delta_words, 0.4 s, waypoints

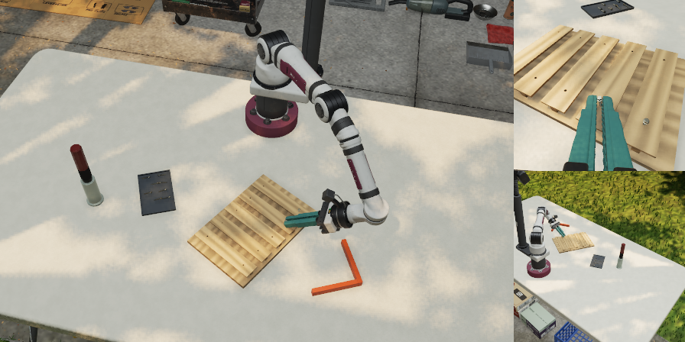R 98 1201 807, -83 51 21, 30 10 95, 6. Camera 1241, 1 77 63, 100 -1 0

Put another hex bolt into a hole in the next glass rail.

R right 0 tipaway 0 open 15
